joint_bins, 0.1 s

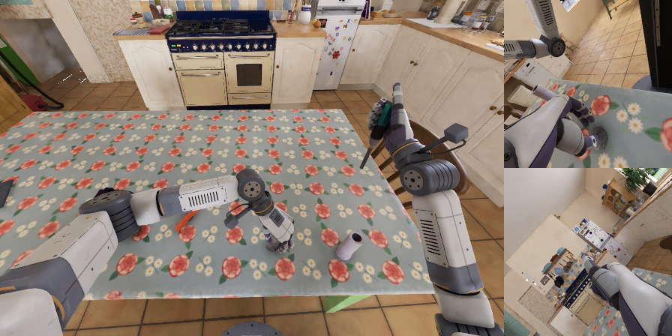R joints 9 33 8 119 39 -27 87, 596 -291 1128, 65 75 9, 73 -66 15, 0, tips 65 95 79, 22 48 79, 5 45 76, -11 42 73, -29 43 71. L joints 56 18 -81 97 88 -68 -55, 370 -70 800, 0 0 -100, 58 81 0, 21, tips 15 -29 125, 24 -65 125, 6 -65 125, -10 -40 66, -21 -39 59. Torso joints 677. Base. Camera 130 0 1389, 68 0 -73, 0 -100 0

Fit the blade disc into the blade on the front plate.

128 128 128 128 128 128 128 0 128 128 128 128 128 128 128 128 128 128 128 128 128 128 128 127 127 128 126 127 129 126 54 128 128 128 128 128 128 128 128 128 128 128 128 128 128 128 128 128 128 128
